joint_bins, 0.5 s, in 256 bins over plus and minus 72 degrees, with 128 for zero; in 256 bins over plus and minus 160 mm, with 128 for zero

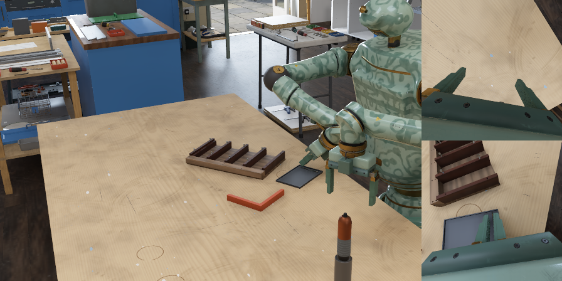R joints 102 3 -119 122 127 -140 56, 369 -117 793, 35 -57 -74, -86 -52 0, 10. L joints 97 67 -78 114 130 -118 -63, 471 330 902, 0 0 -100, -50 86 0, 110. Torso joints 216. Base. Camera 1199 1435 1598, -28 -88 -38, -94 32 -6

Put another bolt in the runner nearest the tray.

125 127 127 124 126 129 128 23 128 128 128 128 128 128 128 255 128 128 128 128
